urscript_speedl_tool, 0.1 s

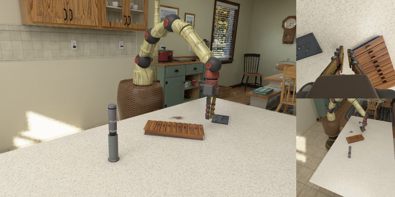R 343 392 1083, 0 100 -1, -63 -1 -77, 13. Base. Camera 474, 0 27 96, 100 -2 0

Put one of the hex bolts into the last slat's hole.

speedl(in_tool([0.014, -0.096, -0.004, 0.04, 0.01, -1.11]), a=5)
rq_move(229)
set_base([0.000, 0.000, 0.00])
